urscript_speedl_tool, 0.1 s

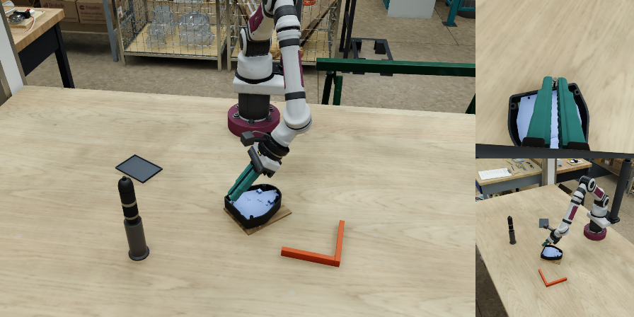R -11 714 815, -58 80 -12, -30 -7 95, 6. Camera 795, 0 60 80, 100 0 0

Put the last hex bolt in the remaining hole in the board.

speedl(in_tool([-0.067, -0.082, -0.015, 0.51, 0.25, -0.37]), a=5)
rq_move(255)
